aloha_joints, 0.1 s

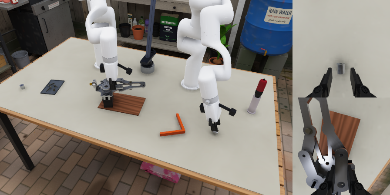R joints 28 6 11 121 -1 53 -71, 433 -32 161, 0 0 -100, 94 35 0, 27. L joints 17 6 -42 146 -35 23 -89, 429 534 63, 4 34 -94, 99 -11 0, 42. Camera 1285 499 881, -72 -28 -64, -37 93 0
[0.289, 0.112, -0.726, 2.545, -0.611, 0.399, -1.552, 0.47, 0.480, 0.104, 0.199, 2.120, -0.021, 0.920, -1.237, 0.30]

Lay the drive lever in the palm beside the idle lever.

[0.289, 0.112, -0.726, 2.545, -0.611, 0.399, -1.552, 0.47, 0.480, 0.109, 0.199, 2.126, -0.023, 0.908, -1.235, 0.00]
